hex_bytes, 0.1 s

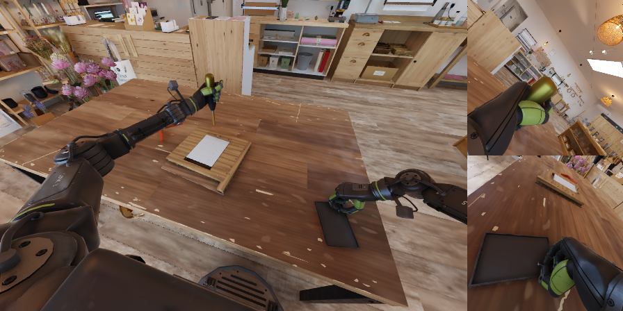R 378 552 247, -6 98 -17, -81 5 58, 0, tips 18 40 106, 19 52 108, 7 45 62, -10 43 56, -22 42 51. L -30 278 623, 100 -7 7, 8 15 -99, 0, tips 36 -63 102, 19 -35 72, 5 -34 71, -9 -29 67, -21 -28 67. Base. Head 17 47. Camera 551, 0 73 68, 100 0 0

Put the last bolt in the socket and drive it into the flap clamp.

8248227B47D1827810FFF80080080080080080080080080080080080080080080087F8748A178B82E820FEB800800800800800800800800800800800800800800800800800800800800
